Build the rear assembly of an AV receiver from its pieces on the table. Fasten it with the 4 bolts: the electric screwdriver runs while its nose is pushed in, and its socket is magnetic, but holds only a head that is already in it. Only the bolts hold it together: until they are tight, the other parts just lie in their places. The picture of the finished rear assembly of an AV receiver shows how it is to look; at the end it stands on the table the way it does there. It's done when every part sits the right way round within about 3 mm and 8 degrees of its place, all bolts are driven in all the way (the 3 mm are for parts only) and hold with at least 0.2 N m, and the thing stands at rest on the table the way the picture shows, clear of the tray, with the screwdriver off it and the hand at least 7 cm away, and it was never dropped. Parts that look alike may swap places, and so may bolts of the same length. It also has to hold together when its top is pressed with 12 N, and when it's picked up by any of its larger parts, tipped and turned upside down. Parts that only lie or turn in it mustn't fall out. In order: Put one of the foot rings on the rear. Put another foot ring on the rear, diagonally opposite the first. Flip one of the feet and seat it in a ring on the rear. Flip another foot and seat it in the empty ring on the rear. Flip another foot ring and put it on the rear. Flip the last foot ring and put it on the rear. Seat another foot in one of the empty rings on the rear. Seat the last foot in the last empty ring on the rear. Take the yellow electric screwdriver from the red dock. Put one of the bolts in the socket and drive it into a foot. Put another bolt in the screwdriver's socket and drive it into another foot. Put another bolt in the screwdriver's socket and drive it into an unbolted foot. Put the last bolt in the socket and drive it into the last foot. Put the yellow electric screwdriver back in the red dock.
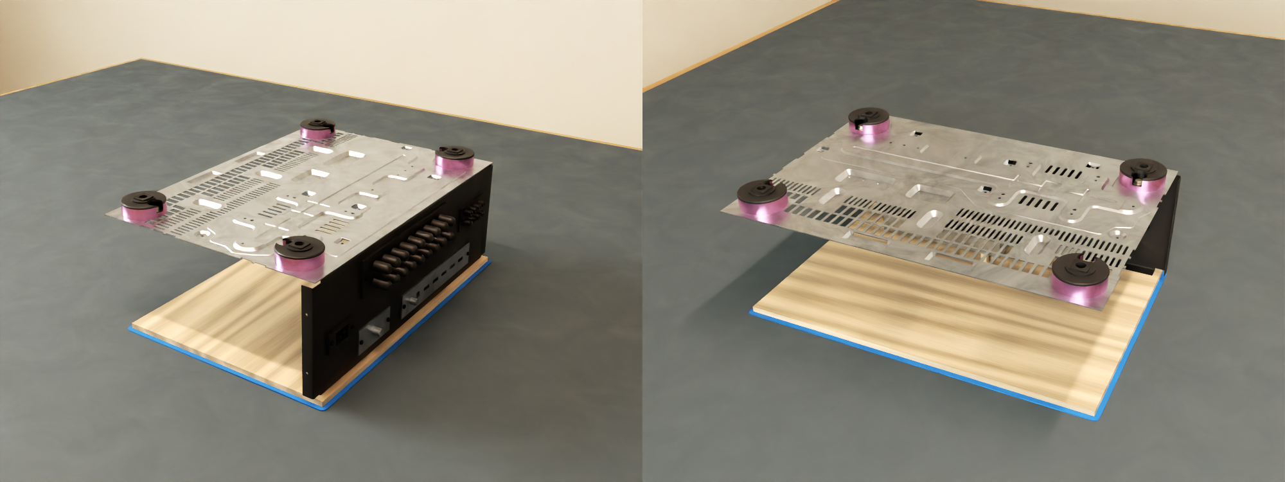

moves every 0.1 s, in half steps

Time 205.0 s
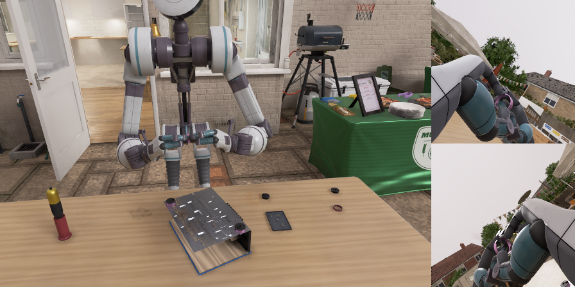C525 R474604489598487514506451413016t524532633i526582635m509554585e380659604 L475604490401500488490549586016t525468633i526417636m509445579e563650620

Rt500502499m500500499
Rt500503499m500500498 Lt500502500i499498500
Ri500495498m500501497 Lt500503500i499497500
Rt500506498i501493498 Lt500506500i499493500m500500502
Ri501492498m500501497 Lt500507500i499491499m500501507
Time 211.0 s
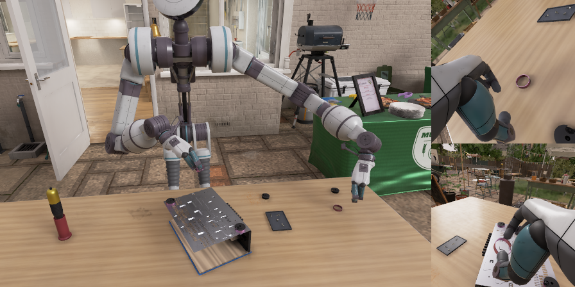C525 R483639494555583494532473409016t524532634i526582636m509555579e370655591 L651683507500600500540500592028t524476633i525408635m509446593e616599625

R510518504503502519500
R510516502503504519500
R511518504501504518500 L500500498
R510516502501504518500
R510518502503504519500
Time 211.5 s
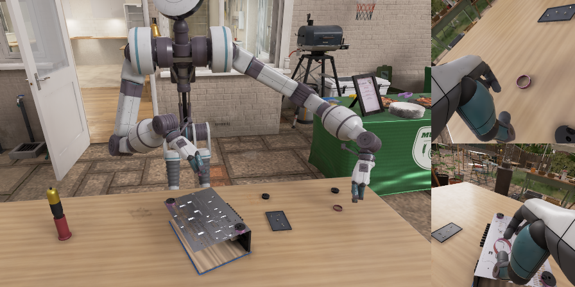C525 R485644495540591494533480408016t524532634i526582636m509555579e376656587 L651683506500600500540500592028t524476633i525408635m509446593e616599625

R510518502503504517500
R510518504503504517500
R510516504503504519500
R510516502503504519500
R510518502503502519500
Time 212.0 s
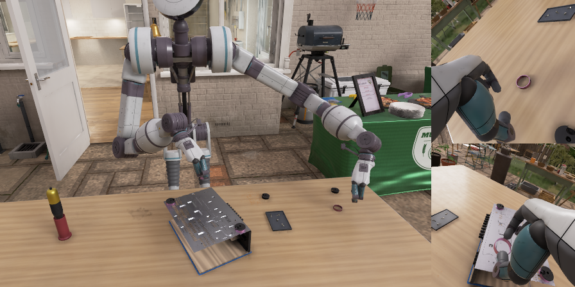C525 R486648496527596496532487406016t524532634i526582636m509555579e383656583 L651683506500600500540500592028t524476633i525408635m509446593e616599625

R510520504503502519500
R510518502503504517500
R512518502503504517500
R512518502503504519500
R511516504503504519500
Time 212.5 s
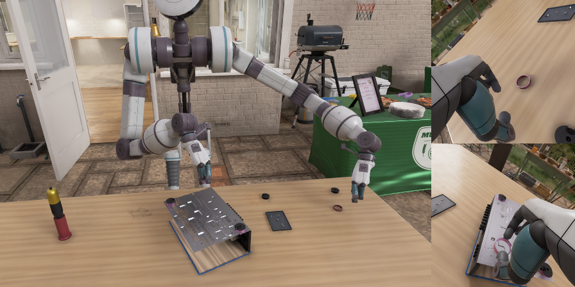C525 R488653496512599498531494405016t524532634i526582636m509555579e389656579 L651683506500600500540500592028t524476633i525408635m509446593e616599625

R510516504505504517500e521494475
R508516503503502515500e510490467
R506512501502502513500e498488463
R504512501503502509500e493490468
R502504498
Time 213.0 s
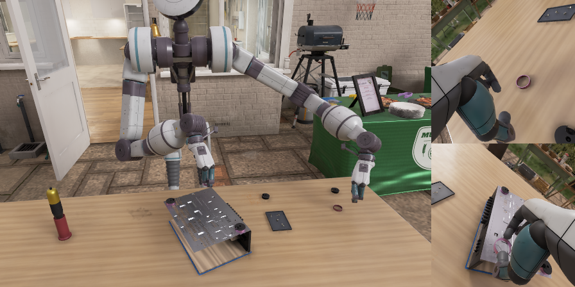C525 R490657497500600500528500404016t524532634i526582636m509555579e391654572 L650683506500600500540500592028t524476633i525408635m509446593e616599625

R502500500502500502500e497494485
hold
hold
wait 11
Rt499504498
hold
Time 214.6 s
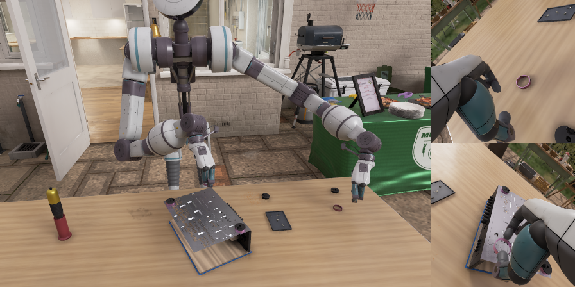C525 R490657497499600501528501404016t524532634i526582636m509555579e391654570 L651683506500600500540500592028t524476633i525408635m509446593e616599625

hold
R500502500500500498500t500504498
R500504500501500496500
R498508500501502492500
R496510499500502490500
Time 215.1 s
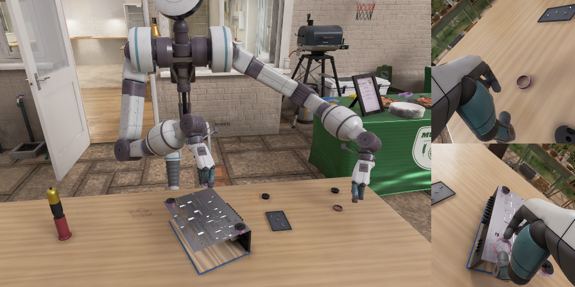C525 R490658497502600501528500404016t524532634i526582636m509555579e390654571 L651683506500600500540500592028t524476633i525408635m509446593e616599625

R496514501500502486500
R496516501502502486500
R498518502502502486500
R498520500502500488500
R500520502499500492500
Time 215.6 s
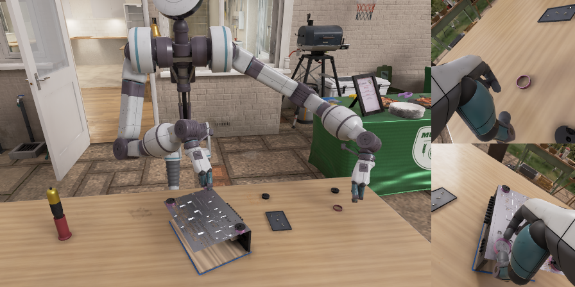C525 R490662497513599503527499404016t524532634i526582636m509555579e386655577 L651683506500600500540500592028t524476633i525408635m509446593e616599625

R500518500499500494500
R500518502
R498516500
R500510498
R500506498
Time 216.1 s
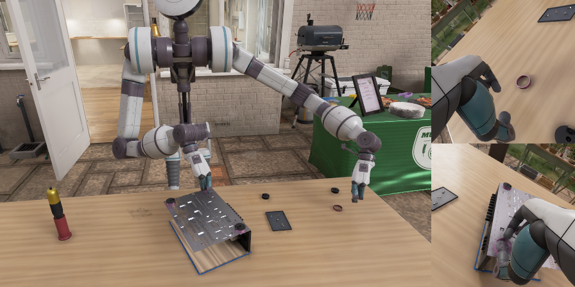C525 R490666497516599502527498404016t524532634i526582636m509555579e384656580 L651683506500600500540500592028t524476633i525408635m509446593e616599625

hold
Rt500503499i501495498
Rt500501500i500499500
Rt500499500i500501500
hold
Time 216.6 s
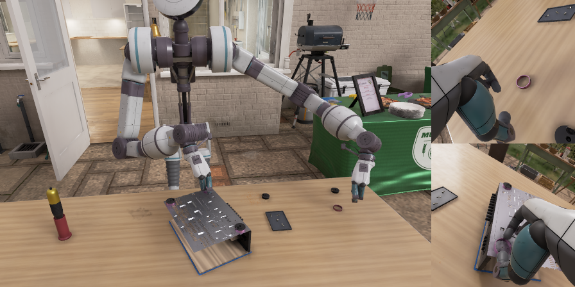C525 R490666497516599502527498404016t524532634i526582636m509555579e384656580 L651683506500600500540500592028t524476633i525408635m509446593e616599625

Rt500498500i500502500
Rt500497500i499504500m500499504
Rt500494500i499507500m500499508
Rt500493500i499508499m500498509
Rt500496499m500500508
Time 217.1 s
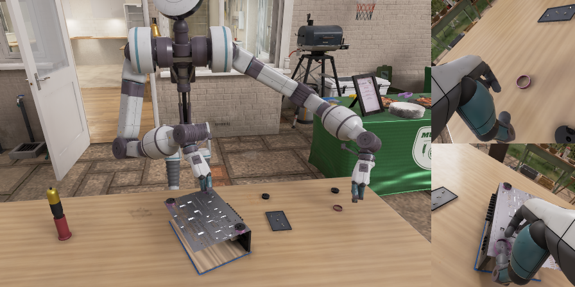C525 R490666497516599502527498404025t524526634i525589635m509554586e384656580 L651683506500600500540500592028t524476633i525408635m509446593e616599625

Rm500500506
Ri500501500m500501504
hold
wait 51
L500500500500502500500
L499500496500506500500
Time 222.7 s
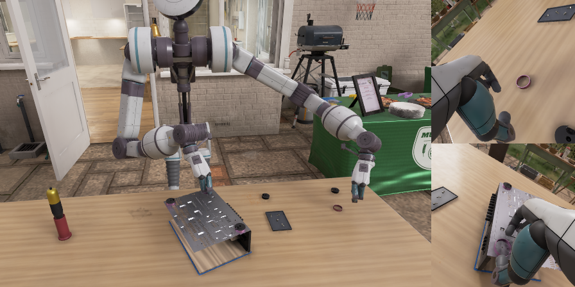C525 R490666497516599502527498404029t524524633i525592635m509554592e384656580 L651683506500600500540500592028t524476633i525408635m509446593e616599625

L498500489500514500500
R500502500 L497500485500520498500
L497500481500528498500
L498500479500532500500
L496500477500534500500
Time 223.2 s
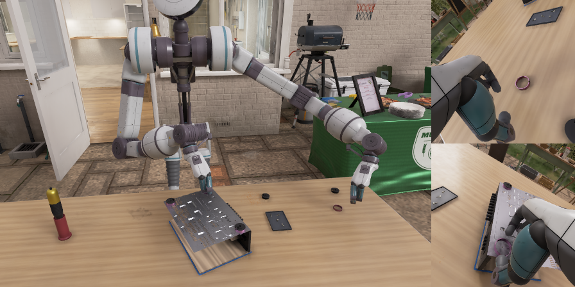C525 R490666497516599502527498404029t524524633i525592635m509554592e384656581 L650683503500600499557501583028t524476633i525408635m509446593e614602616

L496502477502536500500
L496500477502536498500
L496502477500536500500
L496502477500536498500
L496502477502536500500
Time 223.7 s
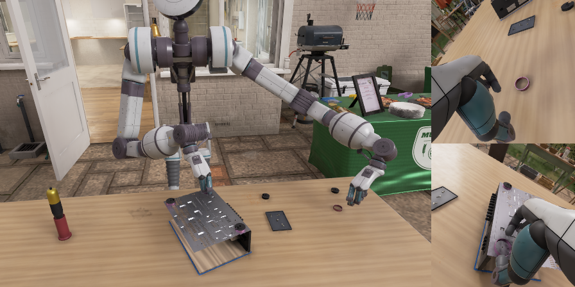C525 R490666497516599502527498404029t524524633i525592635m509554592e384656581 L649684497500600499579501561028t524476633i525408635m509446593e611603598

L496502475502536498500
L496504477502534498500
L496504479502532498500
L497502481502528498500
L497502485502522498500
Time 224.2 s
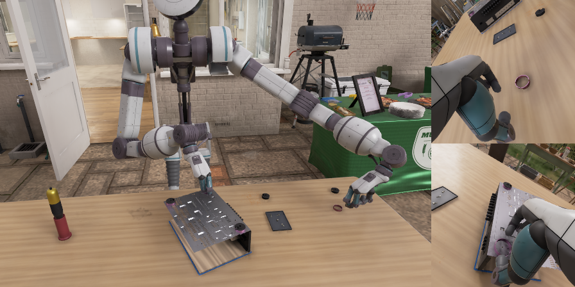C525 R490666497516599502527498404029t524524633i525592635m509554592e384656581 L648684492500600499593500538028t524476633i525408635m509446593e606599577

L498502489502516498500
hold
hold
L502502500500500500500
hold
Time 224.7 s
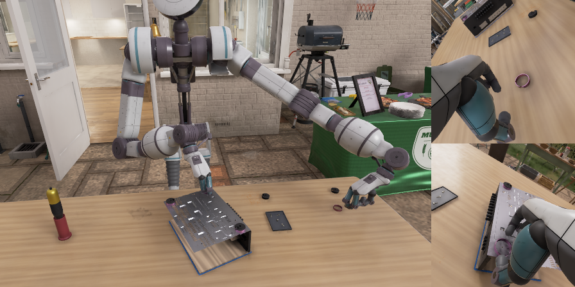C525 R490666497516599502527498404029t524524633i525592635m509554592e384656581 L648685490501600500596499529028t524476633i525408635m509446593e603596570

hold
L498500500
hold
hold
hold
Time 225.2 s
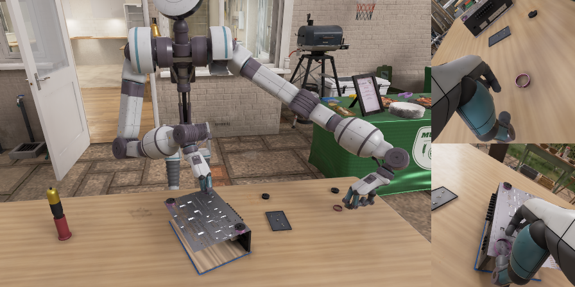C525 R490666497516599502527498404029t524524633i525592635m509554592e384656581 L648685490501600499596500529028t524476633i525408635m509446593e603596570

hold
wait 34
L500500500500502500500
L495500503500506500500
L491502506500510500500
L484502511500518500500
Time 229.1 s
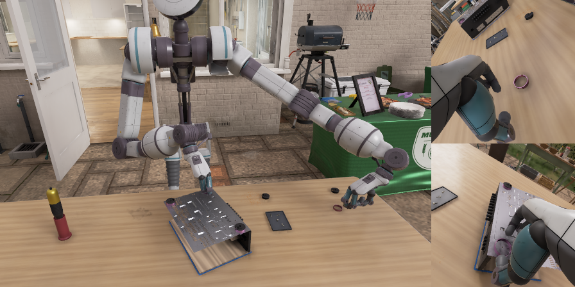C525 R490666497516599502527498404029t524524633i525592635m509554592e384656581 L647685491501600499597500524028t524476633i525408635m509446593e603597571

L479502515500526500500
L473504518502532500500
L473506518502536500500
L471506517500538500500
L473506518500538500500
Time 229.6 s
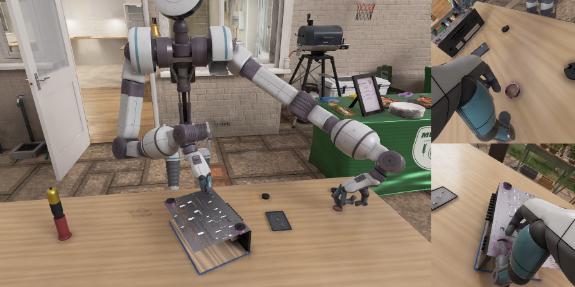C525 R490666497516599502527498404029t524524633i525592635m509554592e384656581 L640686495501600499600499495028t524476633i525408635m509446593e603599573

L473506518502538500500
L477506514502538500500e497498491
L478506512502538500500
L480506511502538500500
L482508511502538500500
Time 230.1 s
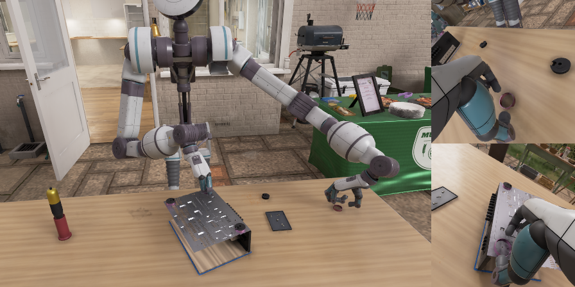C525 R490666497516599502527498404029t524524633i525592635m509554592e384656581 L634688499501600500593499462028t524476633i525408635m509446593e603600573

L484508509502538502500
L489508506502536500500
L489510504500532500500
L493514503500526500500
L495514503500518500500
